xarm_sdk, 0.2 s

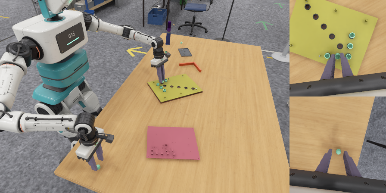R 480 -406 36, 1 0 -100, 0 -100 0, 40. L 566 295 40, 20 -8 -98, -35 -94 0, 18. Base. Camera 824 -743 783, -27 72 -64, 94 35 0
right.set_servo_cartesian([479.6, -406.3, 35.7, -179.8, -0.3, 0.2])
right.set_gripper_position(264)
left.set_servo_cartesian([566.4, 294.7, 39.7, 179.8, -12.3, -20.2])
left.set_gripper_position(123)
base.move(0.0, 0.0, 0.0)

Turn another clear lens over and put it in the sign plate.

right.set_servo_cartesian([478.4, -409.1, 24.2, -179.9, -0.3, 0.2])
right.set_gripper_position(198)
left.set_servo_cartesian([564.5, 295.0, 36.0, 179.8, -12.3, -20.2])
left.set_gripper_position(3)
